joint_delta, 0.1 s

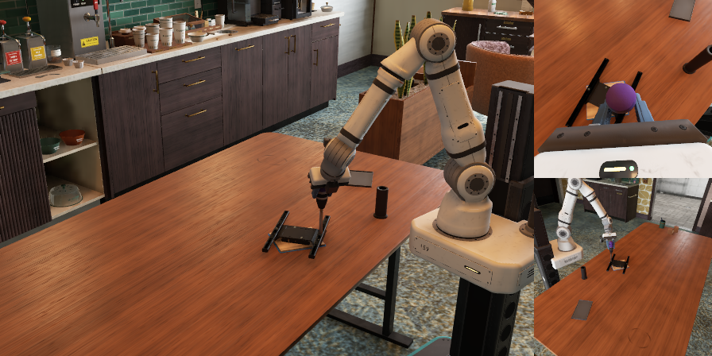R joints 36 15 134 -61 43 131, 298 -335 171, -27 -54 -80, -90 43 1, 37. Torso joints 460. Base. Camera 1498 866 930, -59 -71 -39, -77 64 0

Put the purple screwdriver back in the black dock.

R500495499505504493464 B500500500
